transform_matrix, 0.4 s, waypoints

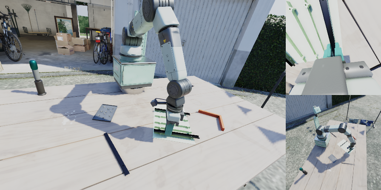R 522 -26 32, 0 1 -100, 85 -53 0, 13. Camera 861 -373 451, -77 43 -47, 43 90 11
matrix: 0.527 0.850 0.004 0.522 0.850 -0.527 0.005 -0.026 0.007 0.001 -1.000 0.032; gripper: 0.013

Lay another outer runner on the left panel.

matrix: 0.527 0.850 0.005 0.521 0.850 -0.527 0.006 -0.026 0.007 0.001 -1.000 0.028; gripper: 0.010
